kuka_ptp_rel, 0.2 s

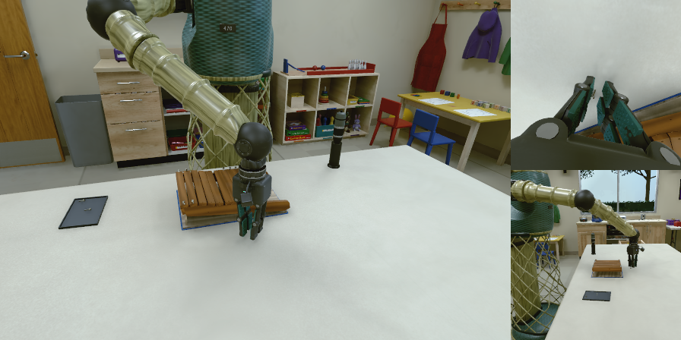R joints 83 10 61 68 95 60 -91, 830 51 39, 0 0 -100, -51 -86 0, 17. Torso joints 802. Base. Camera 1463 4 517, -89 8 -45, 8 100 2

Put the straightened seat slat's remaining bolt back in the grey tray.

PTP_REL {A1 -0.33, A2 -0.12, A3 -0.12, A4 -0.25, A5 -0.14, A6 -0.26, A7 -0.01}
